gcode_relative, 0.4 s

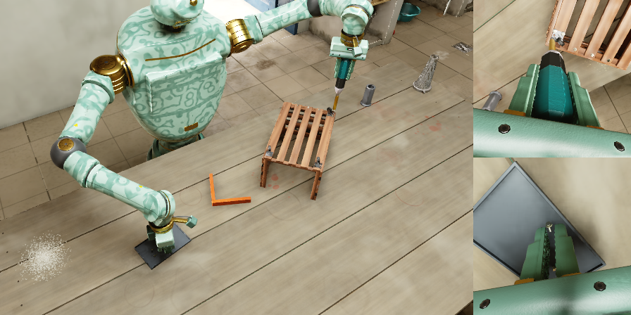R 573 -298 15, 0 -1 -100, 95 -30 1, 8. L 467 432 319, 1 -1 -100, -71 -70 0, 29. Base. Camera 1195 -448 1038, -59 37 -72, 53 85 1

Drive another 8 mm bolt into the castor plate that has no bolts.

T1 G91 G1 X0.1 Y-0.5 Z-0.5 A0.1 B0.3 C0.0 S9.2
T2 G91 G1 X-0.6 Y-0.3 Z-8.1 A0.0 B0.0 C0.0 S0.1
